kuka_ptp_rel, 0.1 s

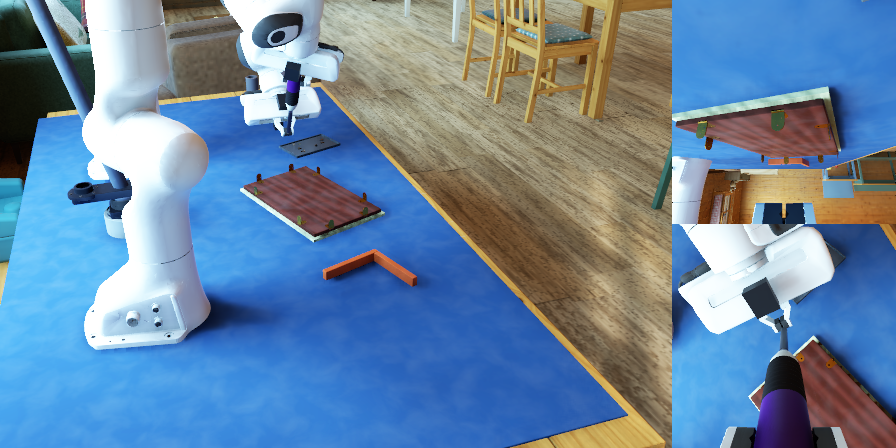R joints 31 1 18 132 40 29 -47, 420 88 276, 0 49 -87, 90 -38 -22, 32. L joints -14 7 25 154 80 43 28, 421 201 104, 0 -72 -69, 100 -1 0, 2. Camera 60 -1442 758, 25 84 -49, 96 -29 -2

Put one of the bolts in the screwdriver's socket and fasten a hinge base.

R: GRIP(0.4)
L: PTP_REL {A1 0.01, A2 0.23, A3 -0.01, A4 -0.07, A5 0.05, A6 -0.09, A7 -0.16}
L: GRIP(15.9)
